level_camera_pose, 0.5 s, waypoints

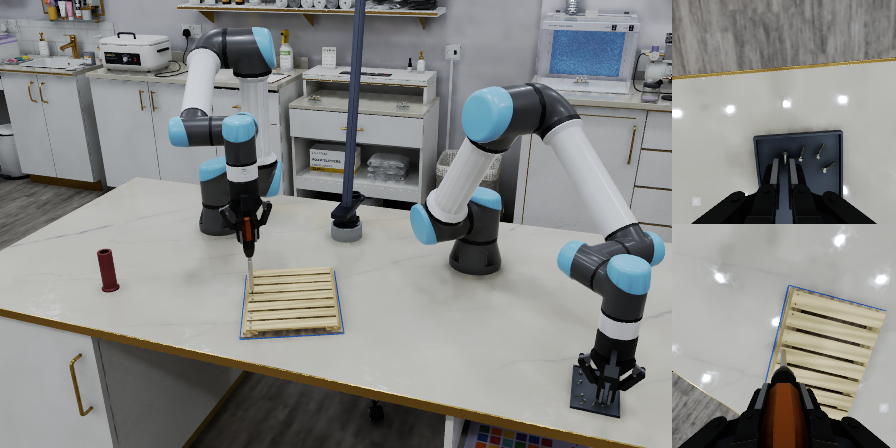R -235 702 1514, 1 100 -2, 95 0 31, 30. L 537 871 1084, -1 100 0, -91 -1 42, 8. Camera 905, -1 41 91, 100 2 0
R441676628501600498595500531030 L634718521499600500409499542008

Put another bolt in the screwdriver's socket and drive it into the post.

R441678628501600498595500531021 L635719521500600500409500542009
